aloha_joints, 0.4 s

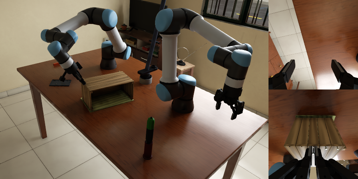R joints 22 38 61 72 74 -150, 573 5 950, -50 10 -86, -20 -98 0, 6. L joints -78 -10 112 102 90 -90, 275 794 1021, -1 -1 -100, -21 -98 1, 84. Camera 1223 1163 1638, -60 -63 -49, -74 67 4
[-1.362, -0.171, 1.949, 1.776, 1.575, -1.572, 0.98, 0.383, 0.658, 1.064, 1.263, 1.285, -2.623, 0.07]

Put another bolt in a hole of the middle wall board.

[-1.359, -0.173, 1.952, 1.782, 1.578, -1.570, 0.98, 0.383, 0.659, 1.076, 1.276, 1.285, -2.623, 0.00]
